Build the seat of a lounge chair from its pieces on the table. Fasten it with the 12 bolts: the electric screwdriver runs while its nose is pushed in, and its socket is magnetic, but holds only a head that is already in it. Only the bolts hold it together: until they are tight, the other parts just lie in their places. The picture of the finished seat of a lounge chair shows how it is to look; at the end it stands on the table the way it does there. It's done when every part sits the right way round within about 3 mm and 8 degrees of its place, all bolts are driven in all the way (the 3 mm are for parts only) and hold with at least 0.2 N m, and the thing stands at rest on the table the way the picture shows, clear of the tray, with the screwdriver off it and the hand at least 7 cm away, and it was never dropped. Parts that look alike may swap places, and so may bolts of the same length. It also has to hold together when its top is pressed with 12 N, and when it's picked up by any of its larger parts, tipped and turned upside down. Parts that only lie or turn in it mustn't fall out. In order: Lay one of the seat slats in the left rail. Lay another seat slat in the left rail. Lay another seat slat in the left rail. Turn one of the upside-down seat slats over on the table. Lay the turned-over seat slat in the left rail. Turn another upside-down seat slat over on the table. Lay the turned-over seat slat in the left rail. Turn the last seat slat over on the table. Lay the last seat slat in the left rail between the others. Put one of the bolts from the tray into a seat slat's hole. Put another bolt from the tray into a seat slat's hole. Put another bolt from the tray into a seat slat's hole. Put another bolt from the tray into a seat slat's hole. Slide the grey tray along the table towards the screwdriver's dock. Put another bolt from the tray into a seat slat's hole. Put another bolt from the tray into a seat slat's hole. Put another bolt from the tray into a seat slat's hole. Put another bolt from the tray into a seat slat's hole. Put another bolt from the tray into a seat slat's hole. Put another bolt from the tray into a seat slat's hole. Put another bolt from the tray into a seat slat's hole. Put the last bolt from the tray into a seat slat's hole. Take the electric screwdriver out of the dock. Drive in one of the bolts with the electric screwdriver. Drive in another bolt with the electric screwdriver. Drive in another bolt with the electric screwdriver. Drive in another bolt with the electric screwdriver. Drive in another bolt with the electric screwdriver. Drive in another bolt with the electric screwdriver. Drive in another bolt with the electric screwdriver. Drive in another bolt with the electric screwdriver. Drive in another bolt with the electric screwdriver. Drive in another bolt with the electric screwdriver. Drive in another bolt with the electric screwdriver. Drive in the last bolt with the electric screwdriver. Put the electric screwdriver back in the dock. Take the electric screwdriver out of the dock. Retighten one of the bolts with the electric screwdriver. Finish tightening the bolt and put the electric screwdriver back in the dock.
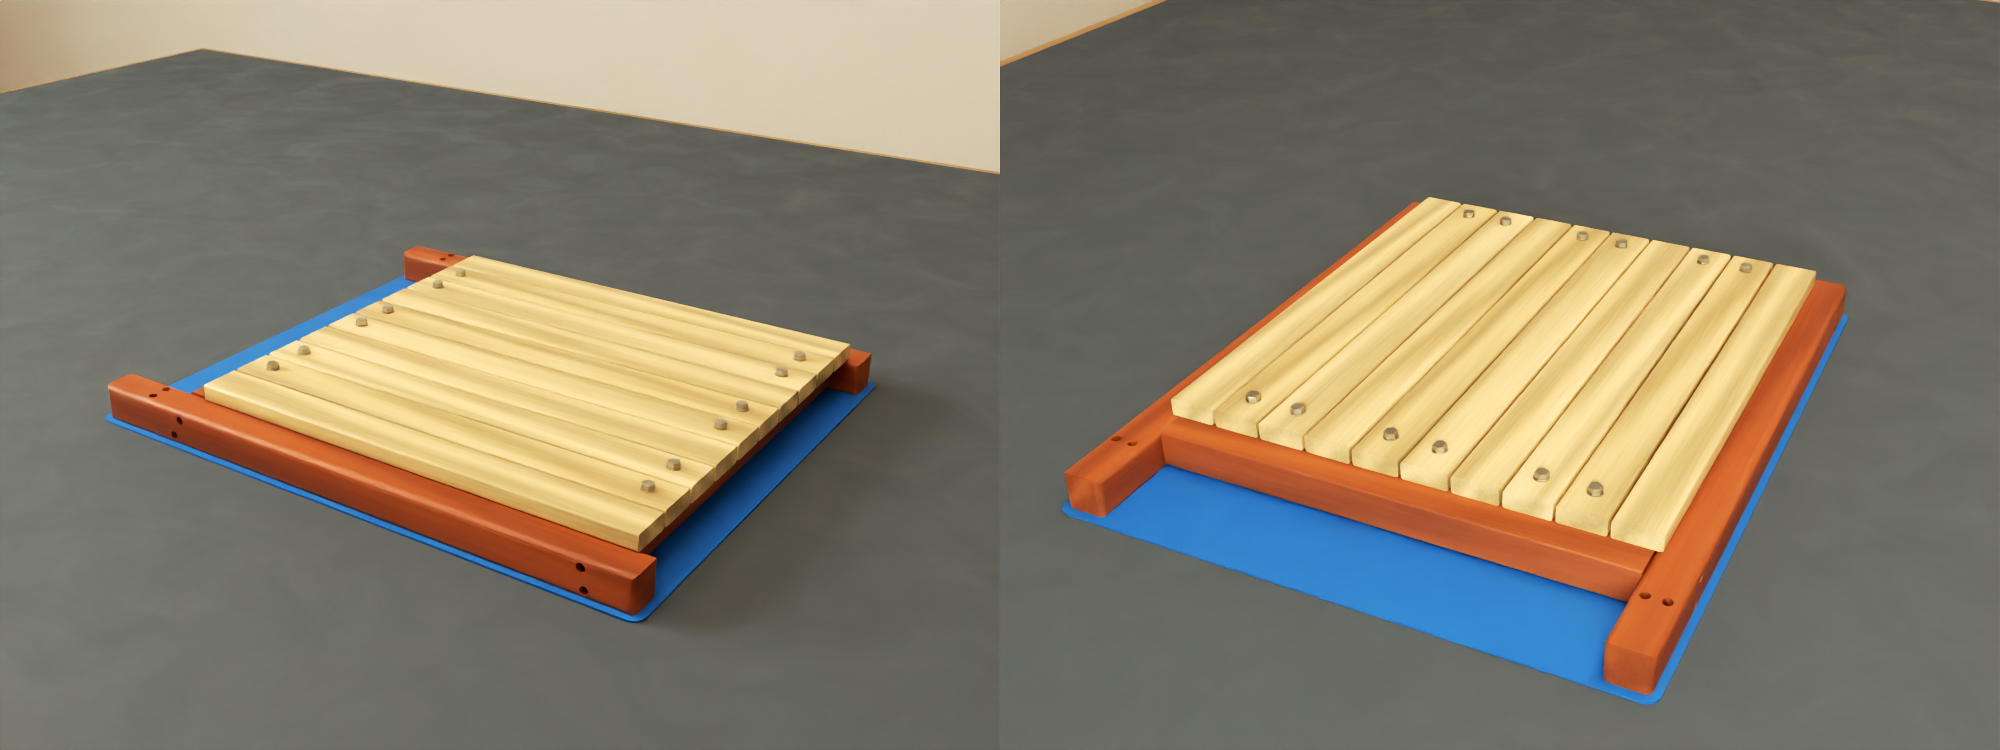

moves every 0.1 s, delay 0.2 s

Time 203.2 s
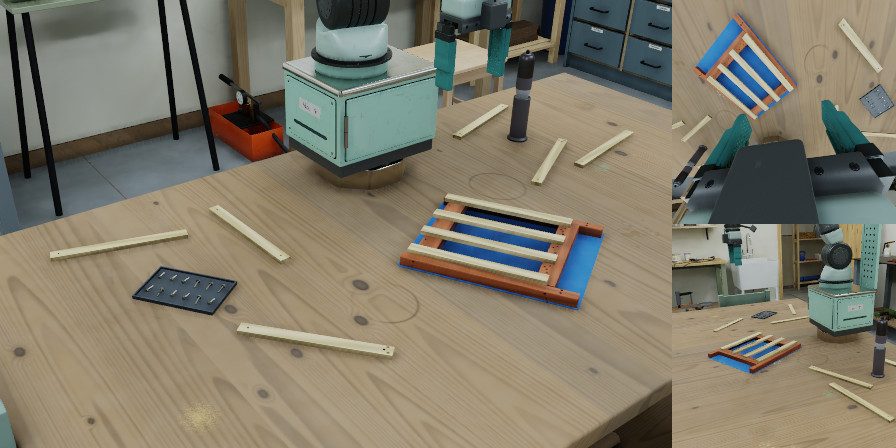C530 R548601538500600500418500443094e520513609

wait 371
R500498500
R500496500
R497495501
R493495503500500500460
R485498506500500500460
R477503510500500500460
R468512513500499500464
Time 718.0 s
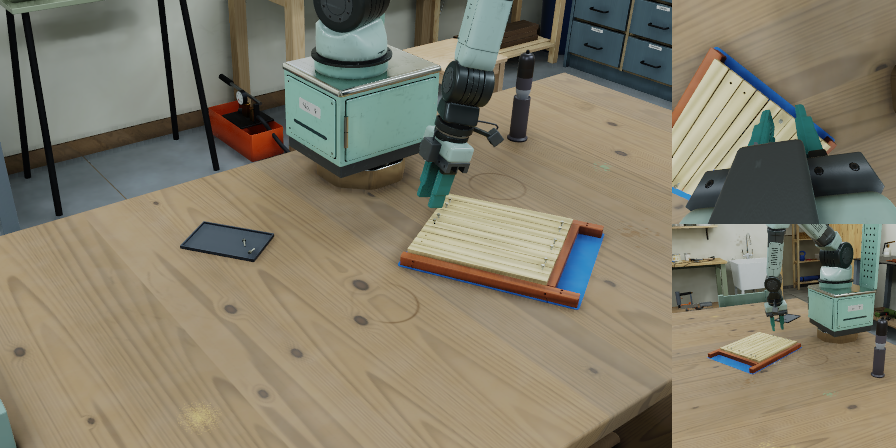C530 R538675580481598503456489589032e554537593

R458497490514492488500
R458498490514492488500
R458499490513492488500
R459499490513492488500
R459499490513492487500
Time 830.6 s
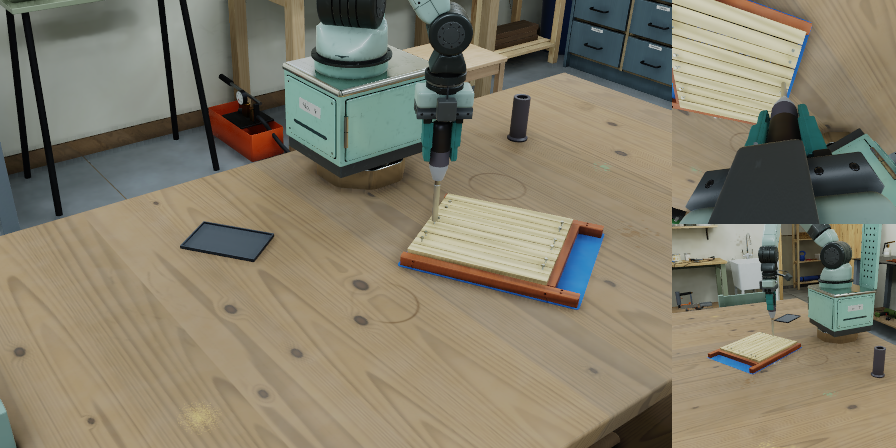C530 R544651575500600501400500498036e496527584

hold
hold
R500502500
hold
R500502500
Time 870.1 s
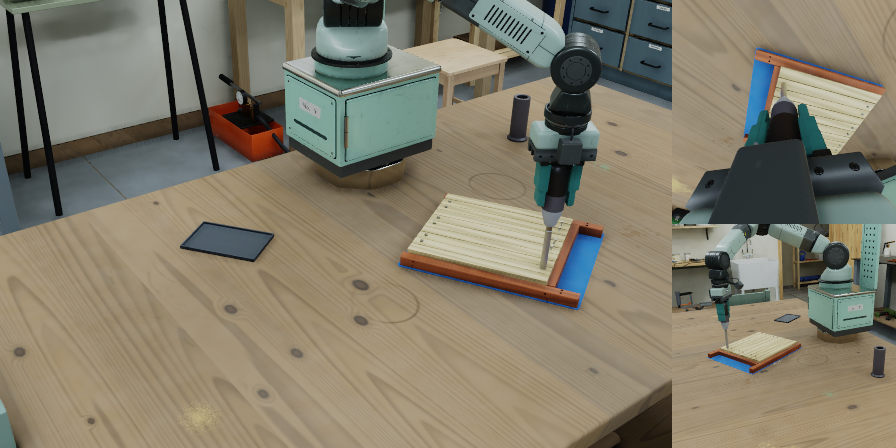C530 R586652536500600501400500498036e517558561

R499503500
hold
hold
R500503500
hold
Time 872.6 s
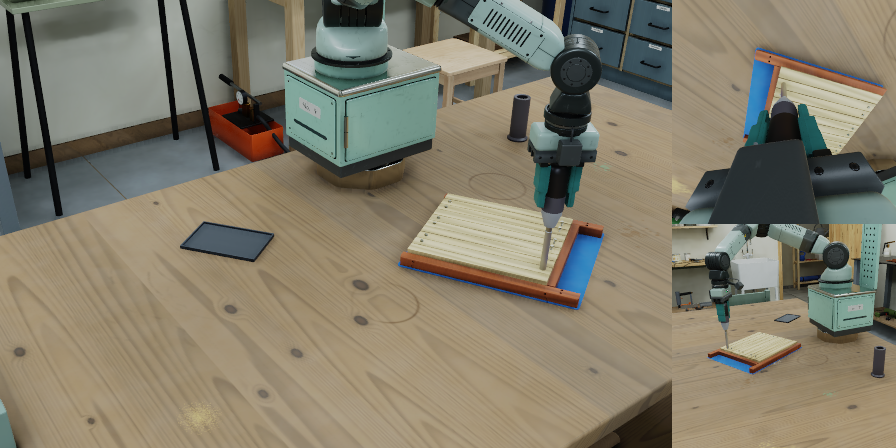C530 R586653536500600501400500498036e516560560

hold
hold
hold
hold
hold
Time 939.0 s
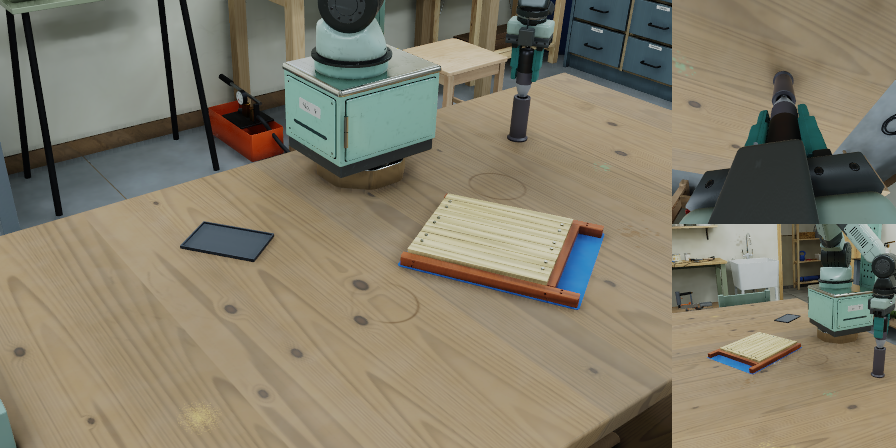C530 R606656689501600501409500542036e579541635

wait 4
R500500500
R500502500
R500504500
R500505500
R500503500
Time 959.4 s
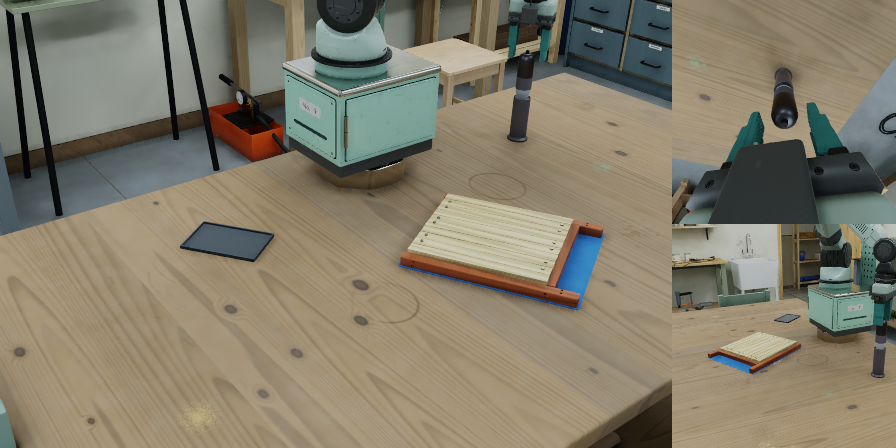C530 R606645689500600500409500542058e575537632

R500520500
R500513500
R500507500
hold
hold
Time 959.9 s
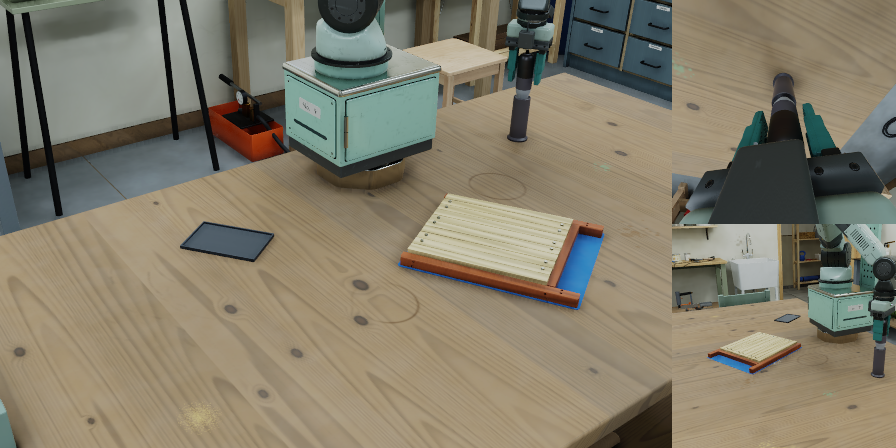C530 R606657689500600500409500542048e580543635

R500500500500500499460
R500500500500500500460
R500500500500500500460
R500500500500500500460
R500500500500500500490
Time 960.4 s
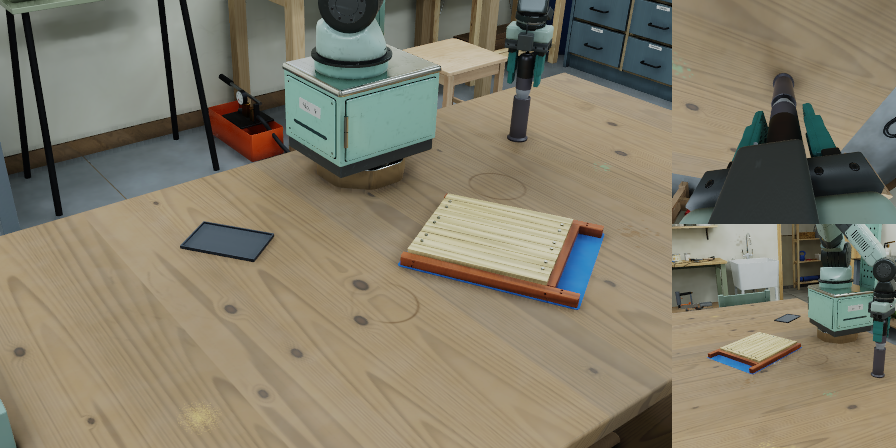C530 R606658689500600500409500542043e580543635

R500500500500500500490
R500500500500500500490
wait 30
R500497500
R500492500
R500483500
R500475500
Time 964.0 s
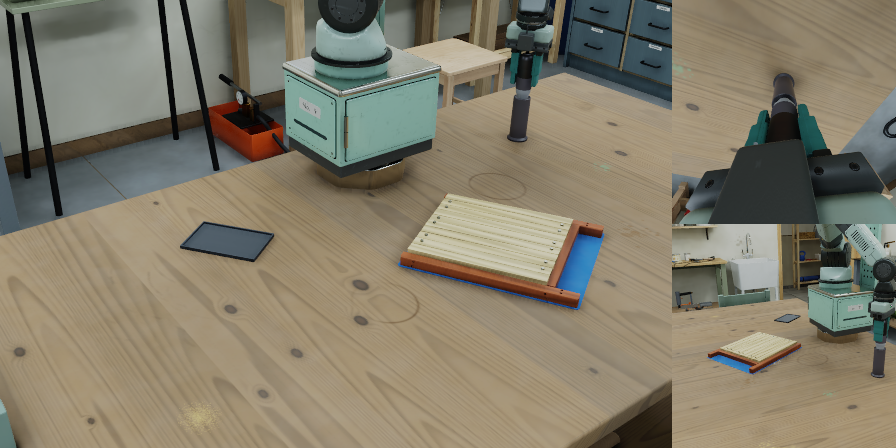C530 R606658689500600500409500542036e580543635

R500467500
R501463500
R500461500
R500462498
R499465493e480482493
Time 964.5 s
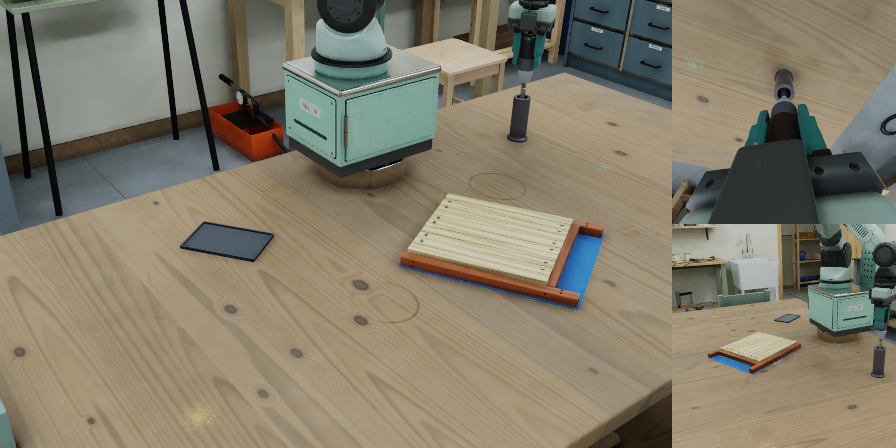C530 R606642689500600500409500542036e572534631

R499470487
R497477476
R496484465
R495491456
R493495451
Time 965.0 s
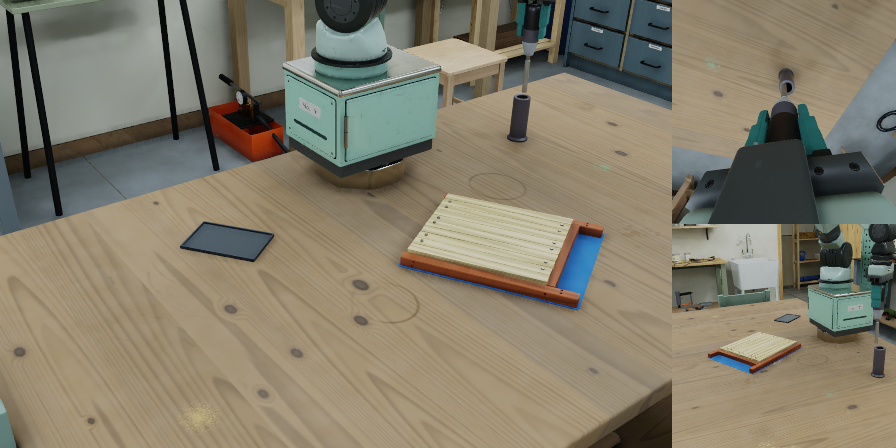C530 R605627681500600500409500542036e561526624

R491498447
R489500446
R488502446
R487503448
R486503448500499500500
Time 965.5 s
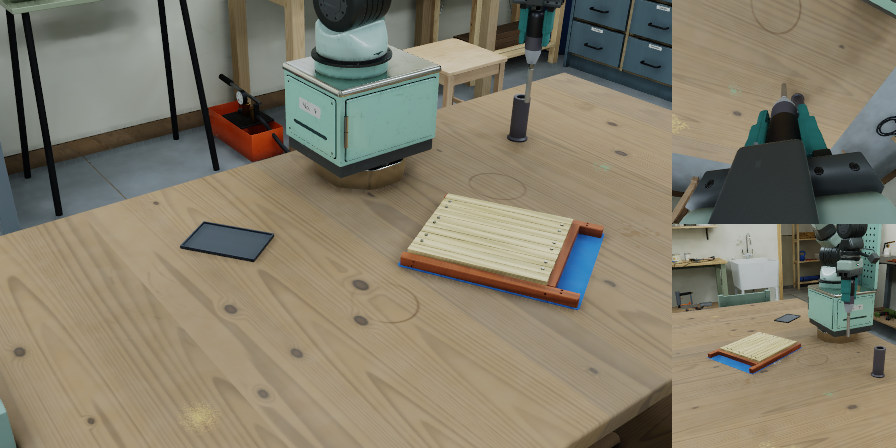C530 R601626658500600500409500542036e550522613

R484504447500498500500
R482504446499496500500
R479505447499495501500
R478505448500493501500e469500481
R477506450500492500500
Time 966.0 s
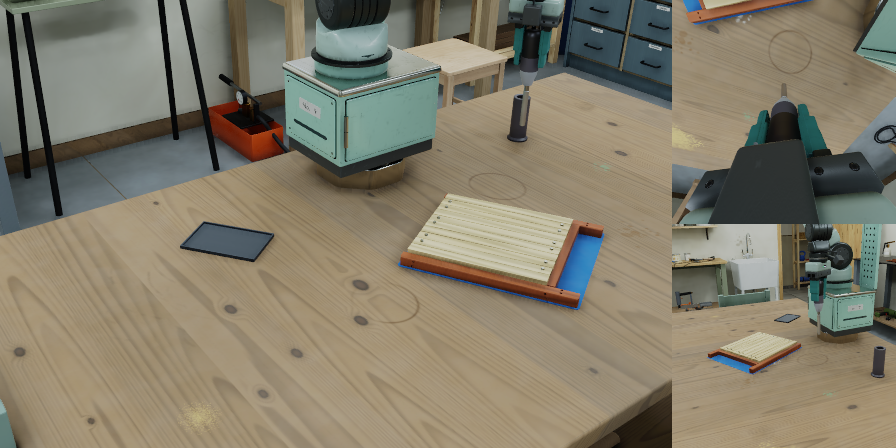C530 R592628628501600500408501538036e531520599

R476506451499492500500
R473507452499492500500
R471508454500492500500
R469509457500492500500
R466510460500491501500
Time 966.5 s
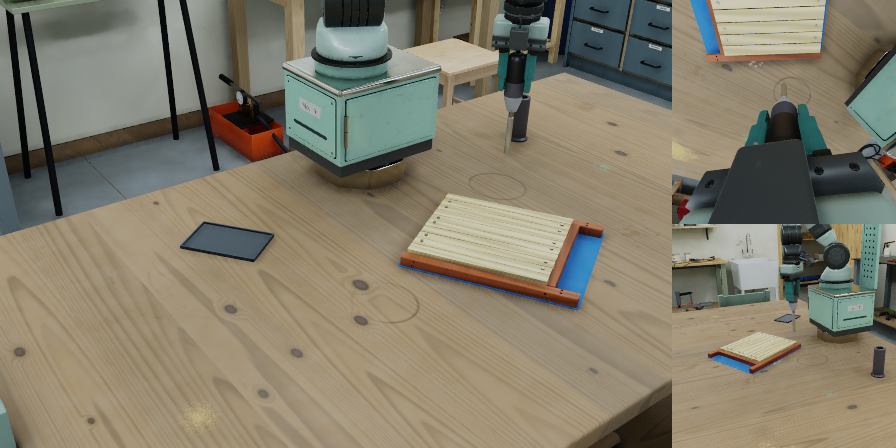C530 R579632603501600500403501525036e514522590

R463511460499491501500
R461512464499492500500
R461513470500492500500
R463514476500492500500
R465515481500492500500
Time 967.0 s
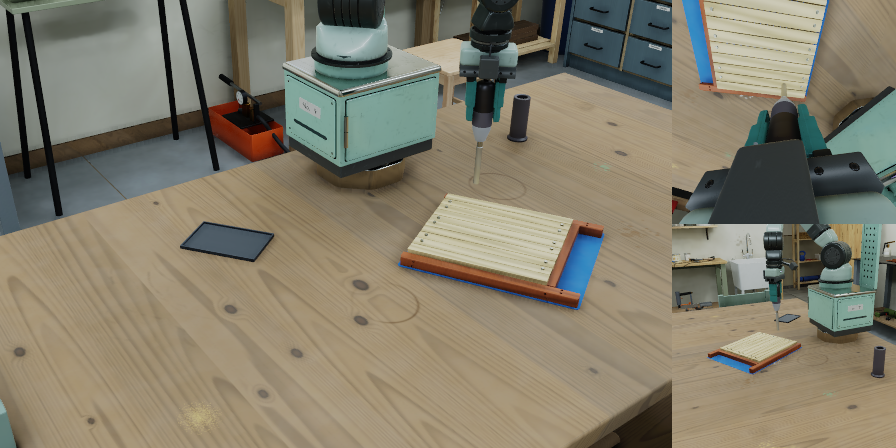C530 R560638583501600500401501510036e495527584

R472515487500494500500
R480514492500496501500
R488513496
R494511498500499500500
R498508500
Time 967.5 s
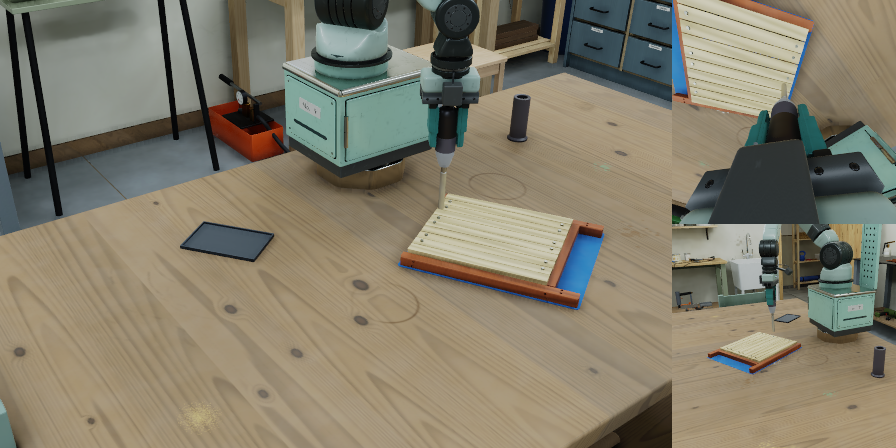C530 R545646576500600500400500499036e486531582

R499504500
R500501500
hold
hold
hold
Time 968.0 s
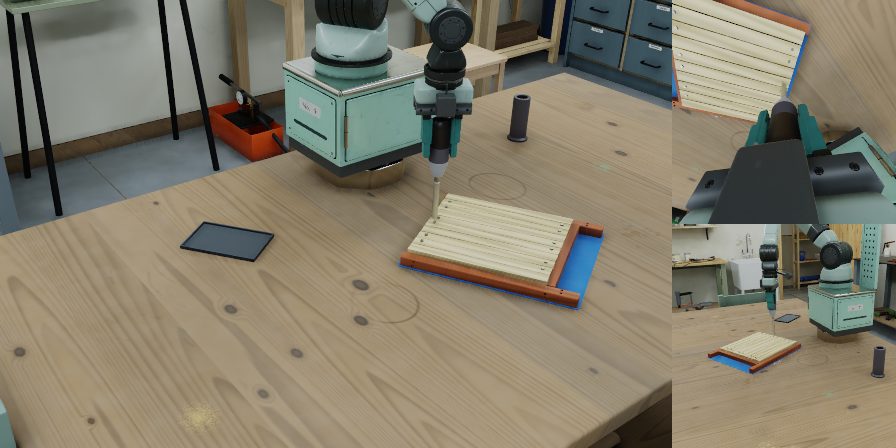C530 R544649575500600500400500498036e486533580

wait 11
R500501499
R501503498
R501504498
R500503499
R500502500
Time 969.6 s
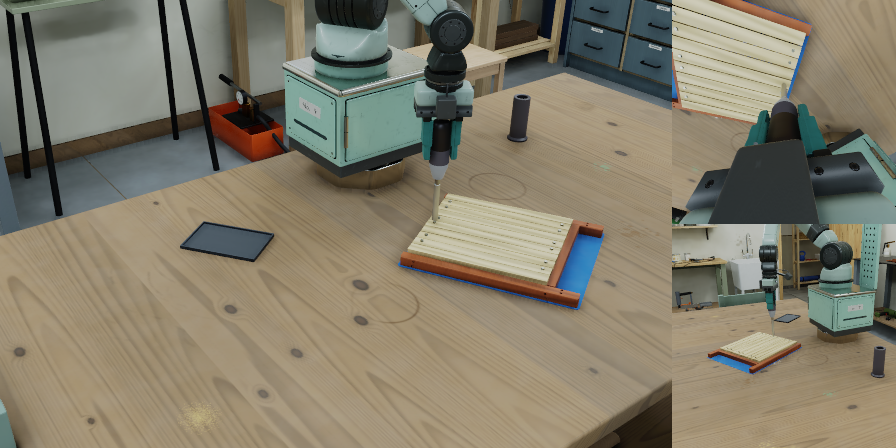C530 R544650575500600500400501498036e487533580

R500502501
R500504500
hold
hold
hold
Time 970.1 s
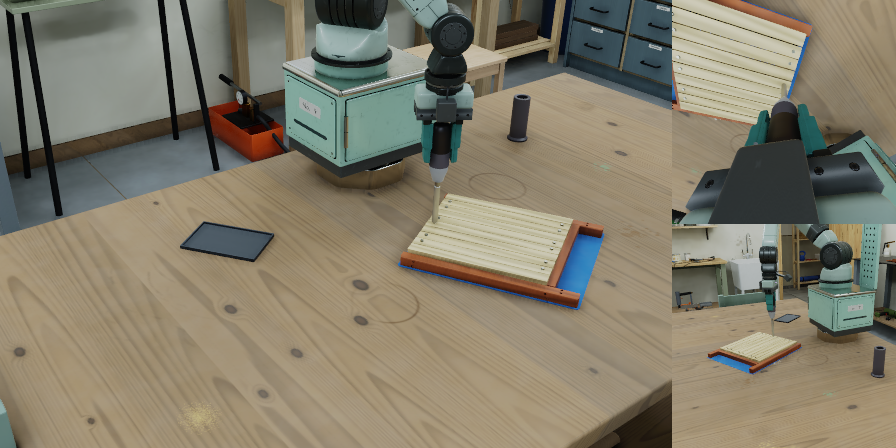C530 R544652575500600500400500498036e488534579

hold
hold
hold
R500502501
hold
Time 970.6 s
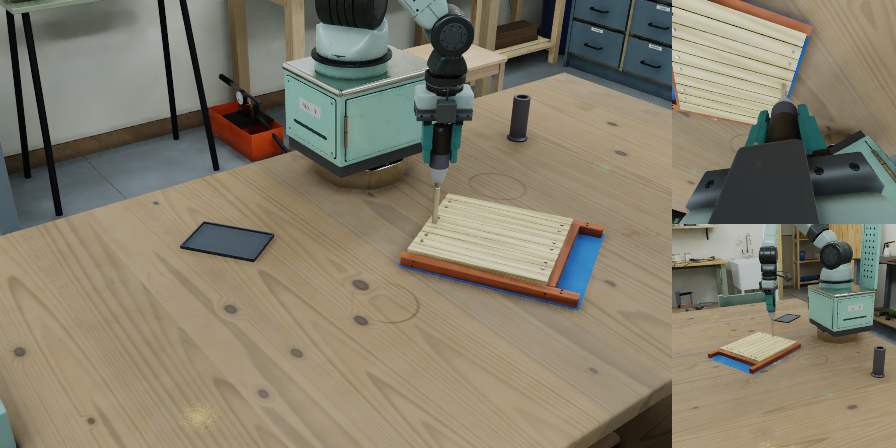C530 R544652575500600500400500498036e488534578

hold
hold
hold
hold
hold
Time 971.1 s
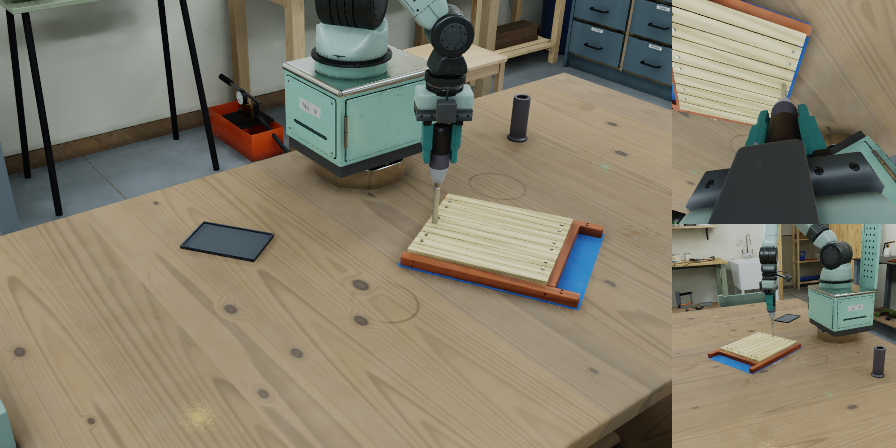C530 R544652575500600500400500498036e488534578

hold
hold
hold
R500502500
hold
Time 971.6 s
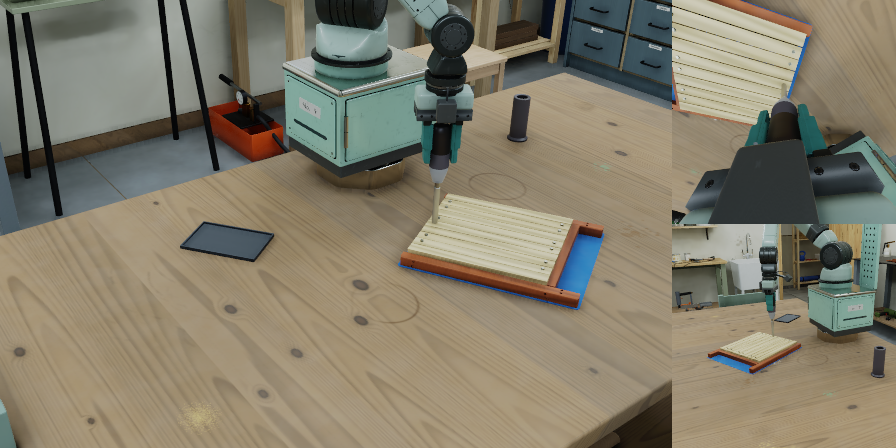C530 R544652575500600500400500498036e488534578

hold
R500502501
hold
Re518487509
hold
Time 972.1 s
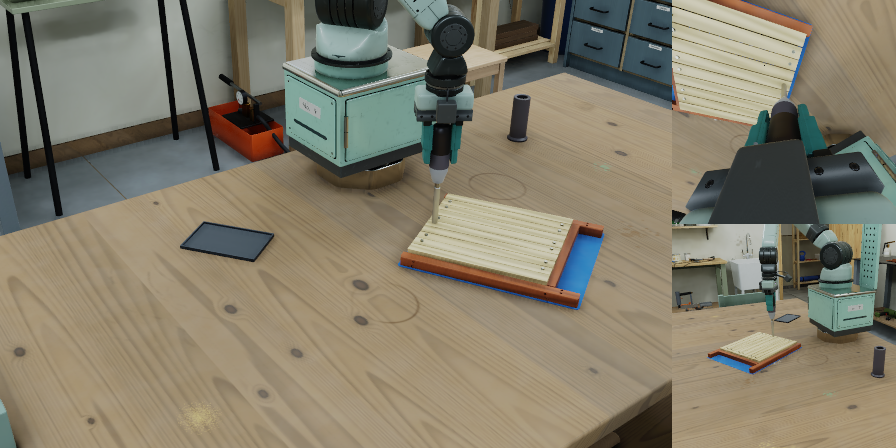C530 R544652575500600500400500498036e488534578

hold
hold
R499503500
hold
R500502500
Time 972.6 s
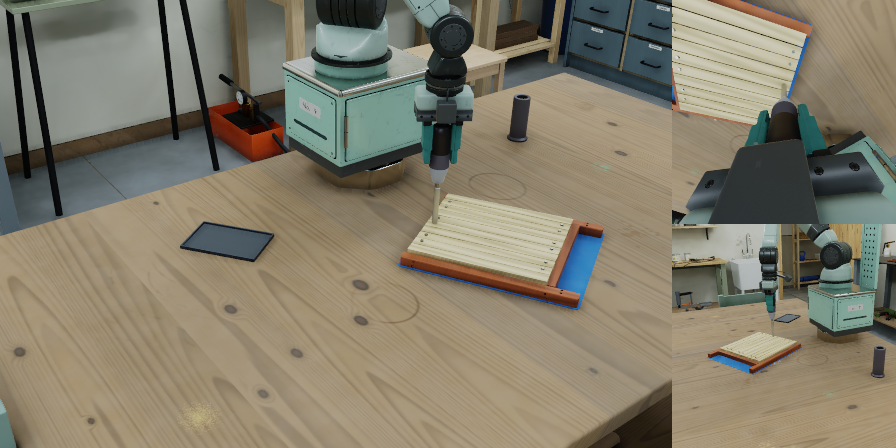C530 R544652575500600500400500498036e492531581

hold
hold
hold
hold
hold
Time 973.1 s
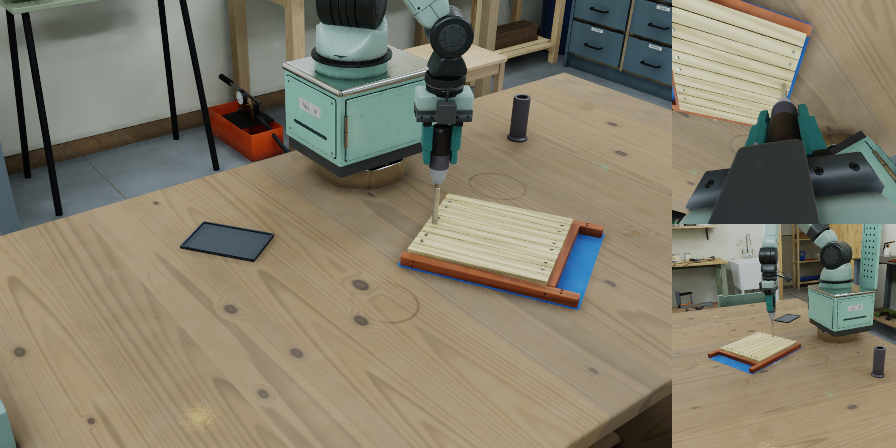C530 R544652575500600500400500498036e492531581

hold
hold
hold
hold
hold
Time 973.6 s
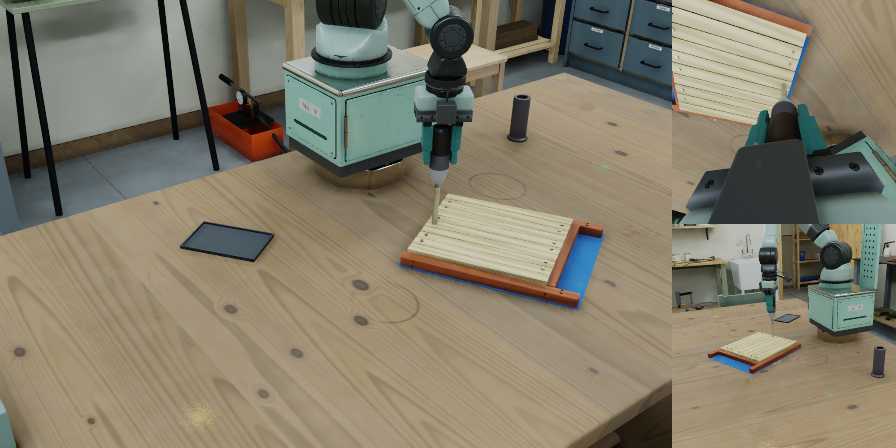C530 R544652575500600500400500498036e492531581

hold
hold
hold
hold
hold
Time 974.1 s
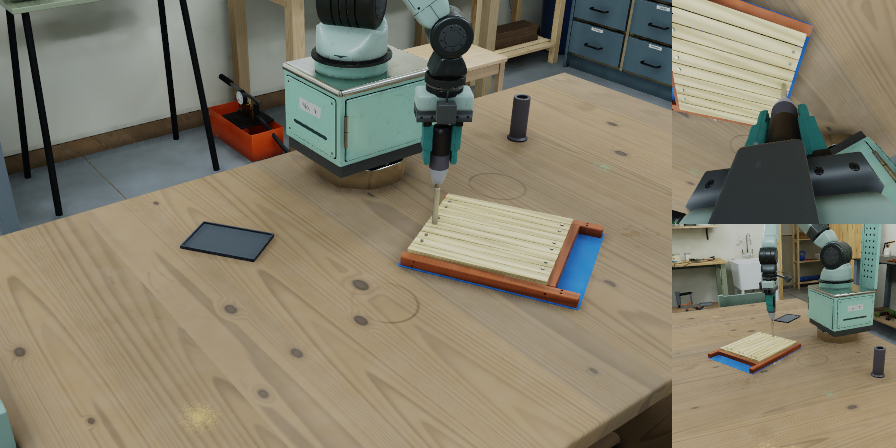C530 R544652575500600500400500498036e492531581

hold
hold
hold
hold
hold
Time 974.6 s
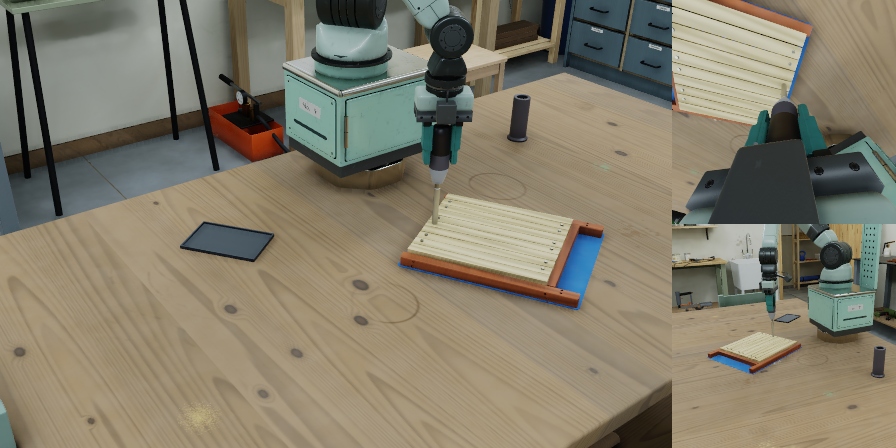C530 R544652575500600500400500498036e492531581

R500501501
hold
hold
hold
hold
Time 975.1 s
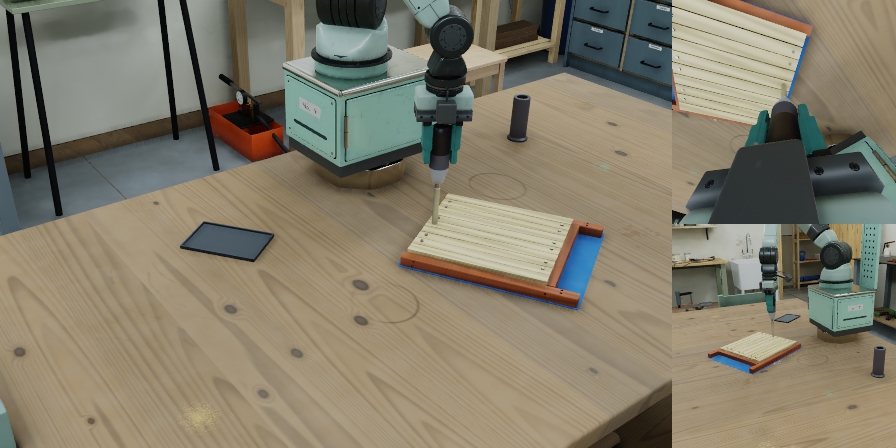C530 R544652575500600500400500498036e492531581

hold
hold
hold
hold
hold
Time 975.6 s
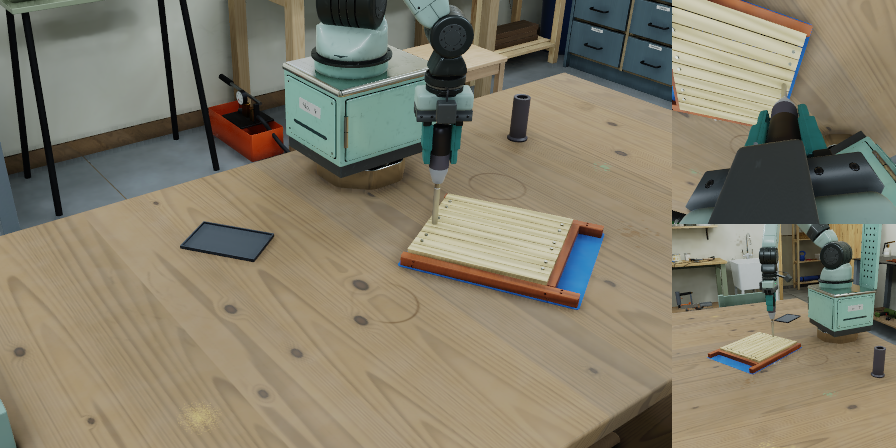C530 R544652575500600500400500498036e492531581

hold
hold
hold
Re506497502
hold
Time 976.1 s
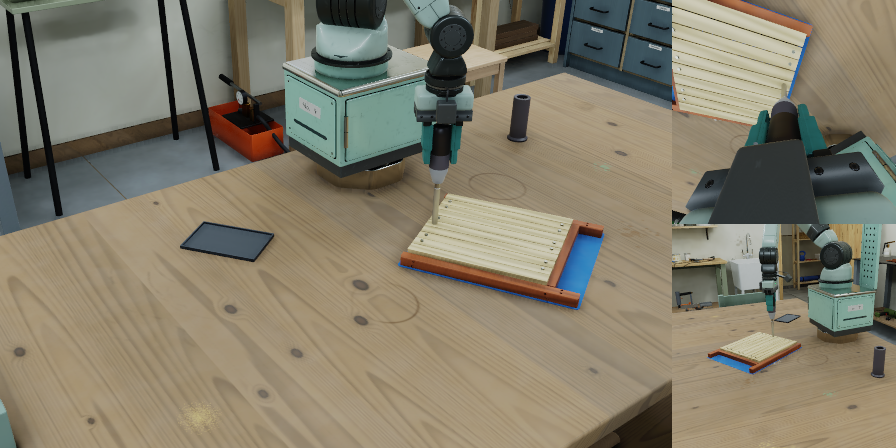C530 R544652575500600500400500498036e492531581

hold
hold
hold
hold
hold
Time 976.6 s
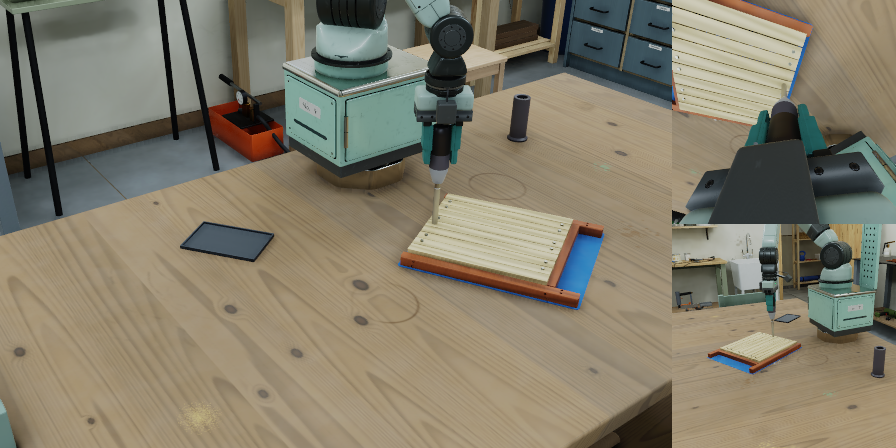C530 R544652575500600500400500498036e494530582

hold
hold
hold
hold
hold
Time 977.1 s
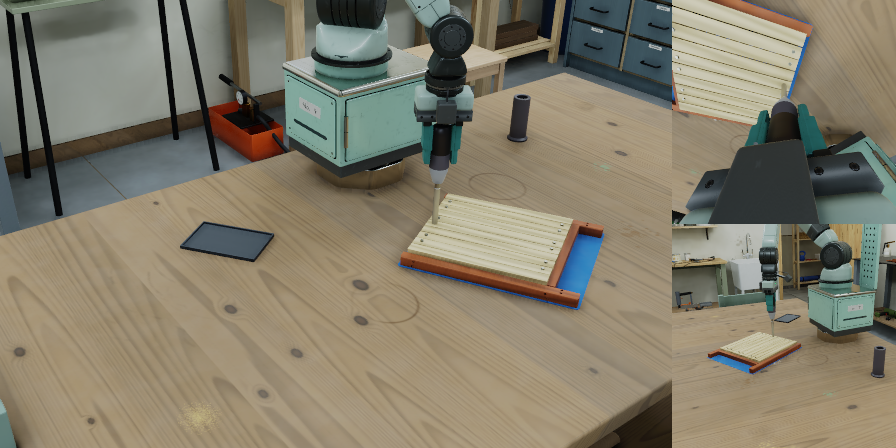C530 R544652575500600500400500498036e494530582

hold
hold
hold
hold
hold
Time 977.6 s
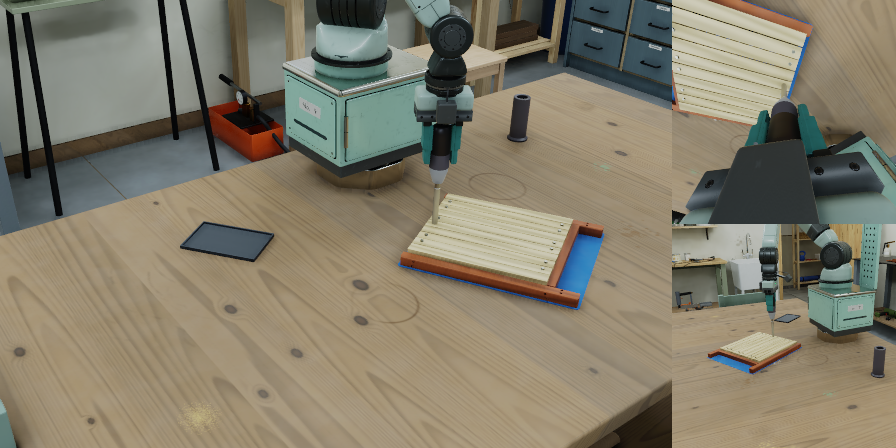C530 R544652575500600500400500498036e494530582

hold
hold
hold
hold
hold
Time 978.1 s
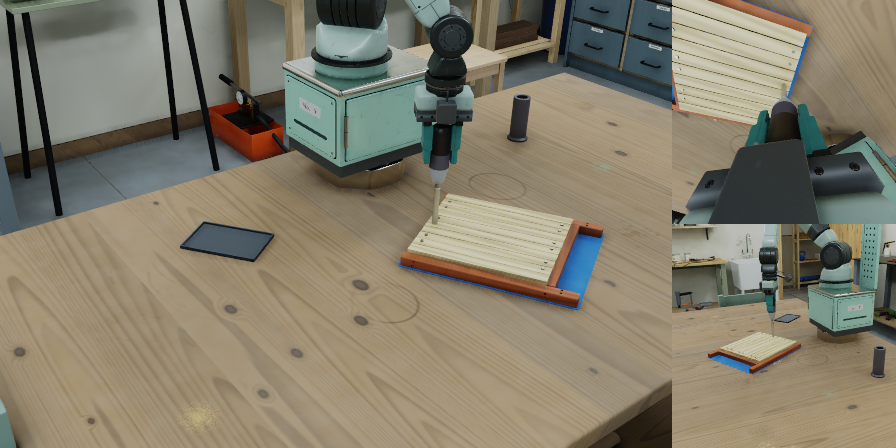C530 R544652575500600500400500498036e494530582

hold
hold
hold
hold
hold
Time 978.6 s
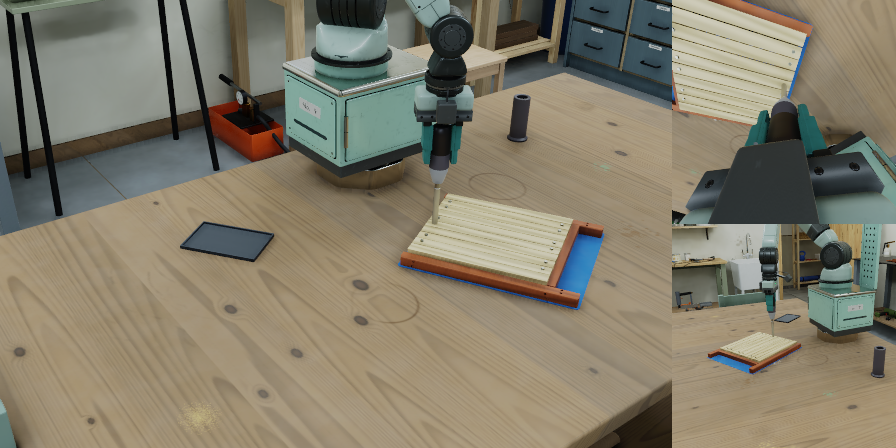C530 R544652575500600500400500498036e494530582

hold
hold
hold
hold
hold
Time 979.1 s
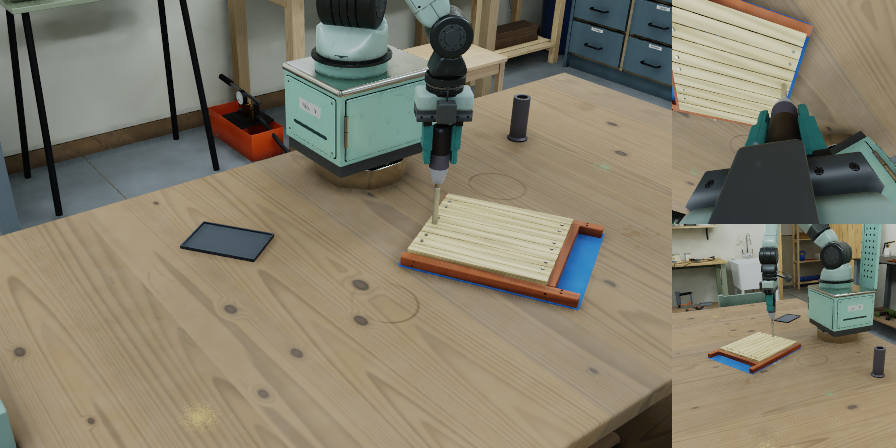C530 R544652575500600500400500498036e494530582

hold
hold
hold
hold
hold
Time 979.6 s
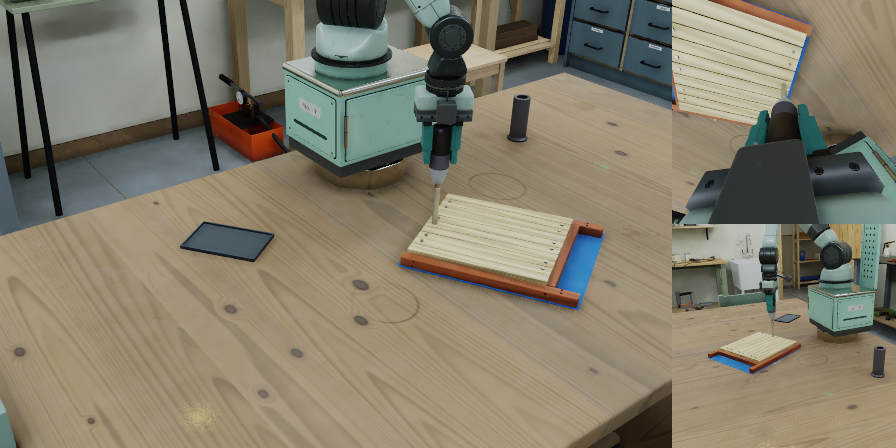C530 R544652575500600500400500498036e494530582

hold
hold
hold
hold
hold
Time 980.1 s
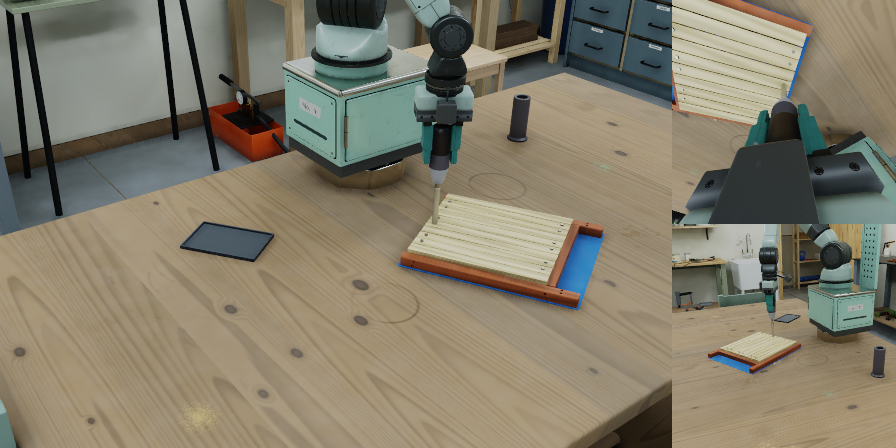C530 R544652575500600500400500498036e494530582

hold
hold
hold
hold
hold
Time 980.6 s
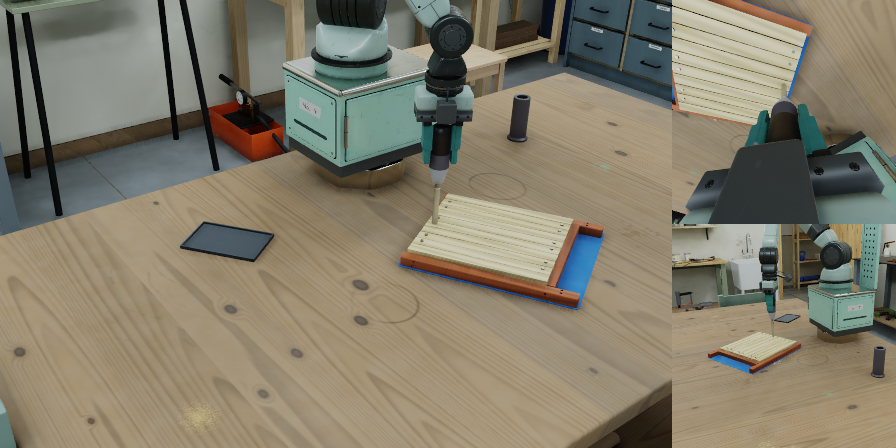C530 R544652575500600500400500498036e494530582

hold
hold
hold
hold
hold
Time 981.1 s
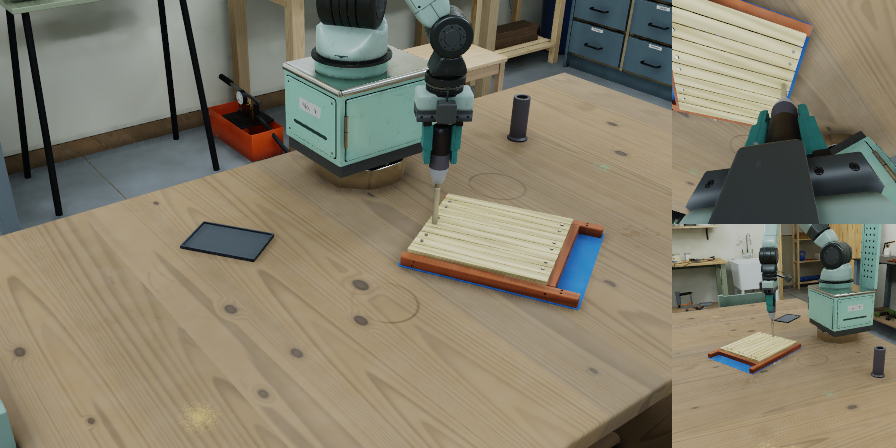C530 R544652575500600500400500498036e494530582

hold
hold
hold
hold
hold
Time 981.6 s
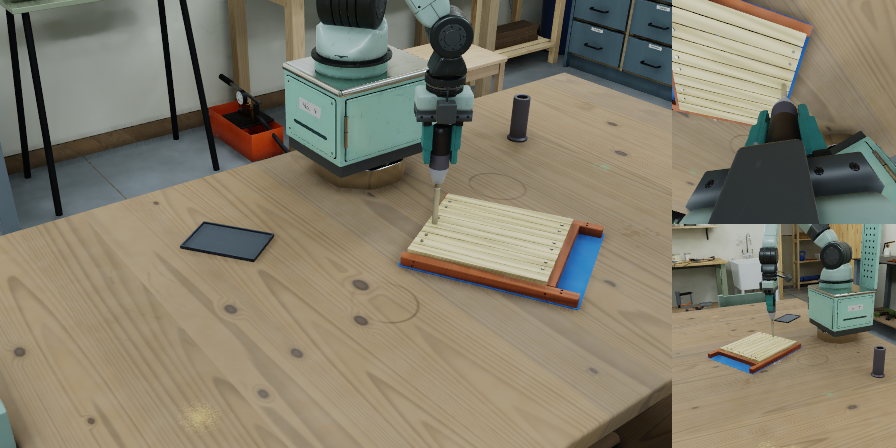C530 R544652575500600500400500498036e494530582

hold
hold
hold
hold
hold
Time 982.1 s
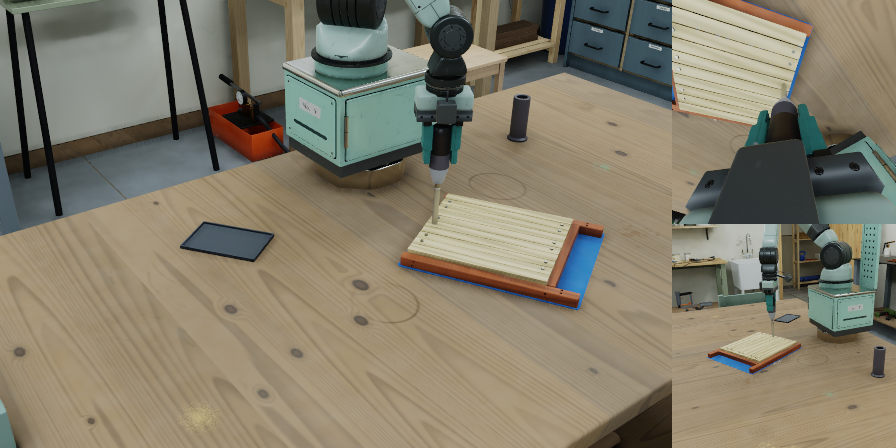C530 R544652575500600500400500498036e494530582

hold
hold
hold
hold
hold
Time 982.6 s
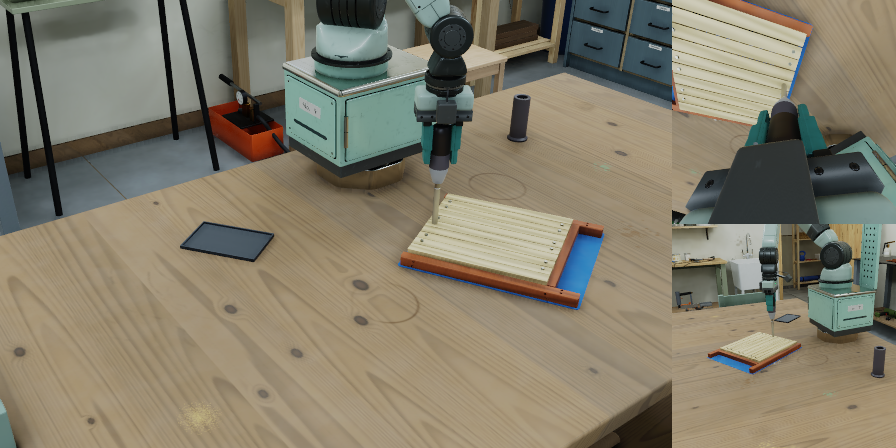C530 R544652575500600500400500498036e494530582

hold
hold
hold
hold
hold
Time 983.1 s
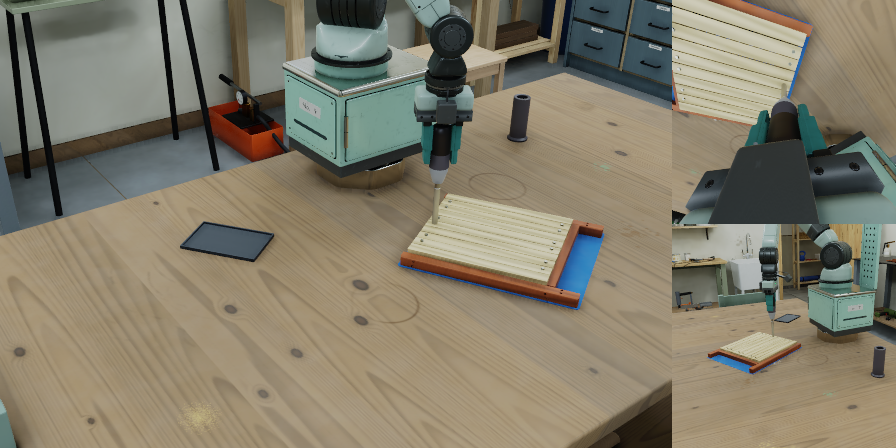C530 R544652575500600500400500498036e494530582

hold
hold
hold
hold
hold
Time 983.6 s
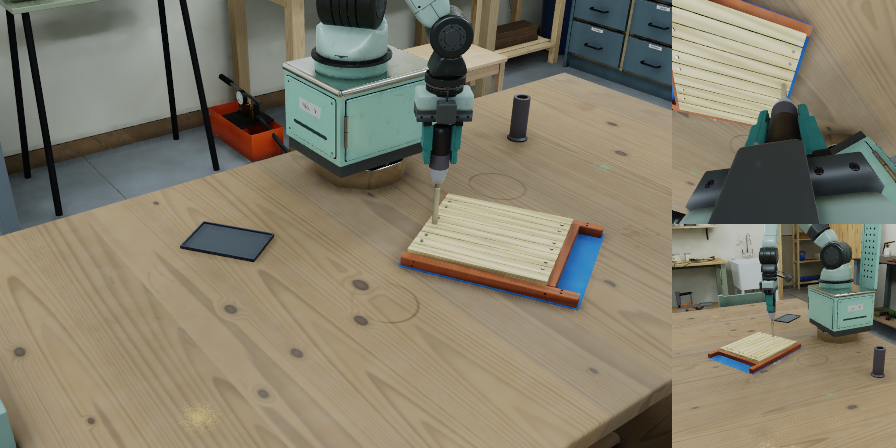C530 R544652575500600500400500498036e494530582

hold
hold
hold
hold
R499502500
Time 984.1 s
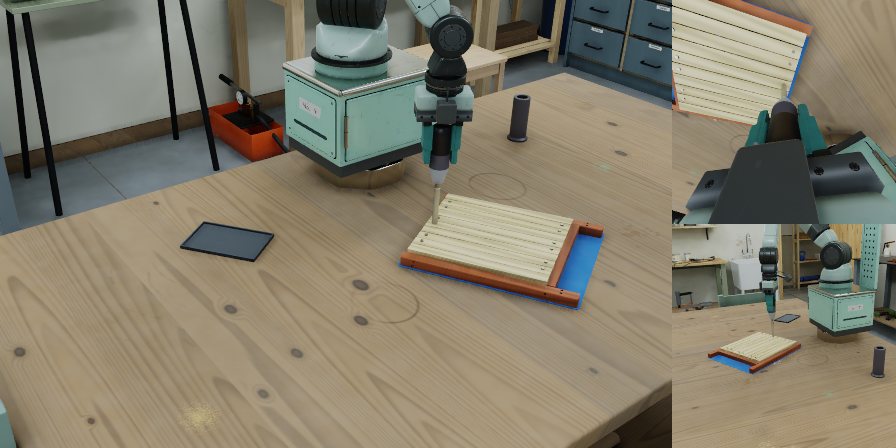C530 R544652575500600500400500498036e494530582

R499503500
hold
R500502501
hold
hold
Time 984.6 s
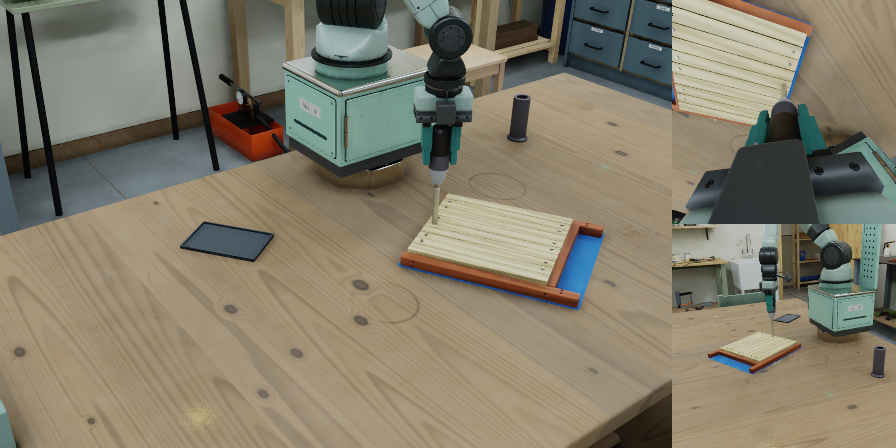C530 R544652575500600500400500498036e494530581

R500502500500500500500
R500503500
hold
R499502500
hold
